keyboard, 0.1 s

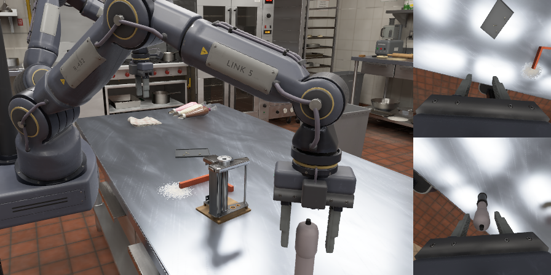R 155 320 491, -1 100 0, 98 1 -22, 56. L -250 253 1402, 0 100 0, 60 0 -80, 47. Base. Camera 529, 0 30 96, 100 0 0

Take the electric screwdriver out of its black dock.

R> f3
